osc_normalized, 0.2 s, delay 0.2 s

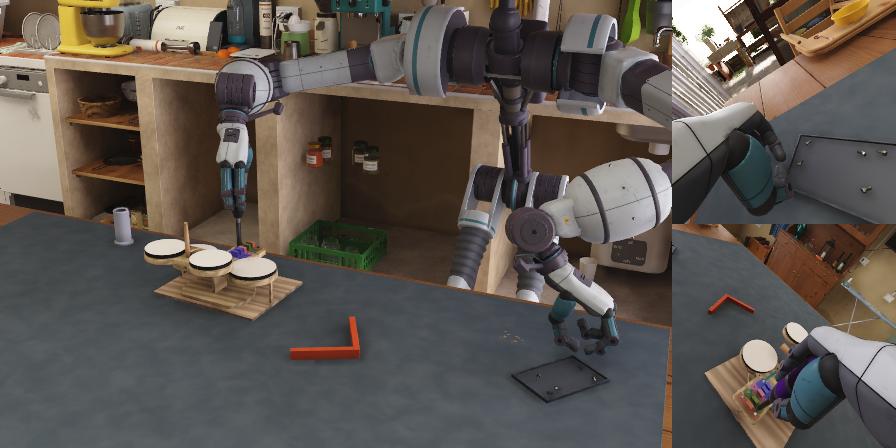R 612 -458 948, -1 0 -100, 94 34 -1, 25, tips 21 36 153, 34 80 154, 10 82 154. L 661 327 787, 3 3 -100, 8 -100 -3, 0, tips 24 -45 133, 27 -72 136, 9 -54 93. Base. Camera 2017 472 1547, -84 -41 -37, -44 90 0

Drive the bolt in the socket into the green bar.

[0.002, 0.001, 0.020, 0.000, 0.000, 0.000, 0.83, 0.000, 0.000, 0.000, 0.000, 0.000, 0.000, 0.000, 0.000, 0.000, 0.000, 0.000, 0.000, 0.000, 0.000, 0.000, 1.00, 0.000, 0.000, 0.000, 0.000, 0.000, 0.000, 0.000, 0.000, 0.000, 0.000, 0.000, 0.000]
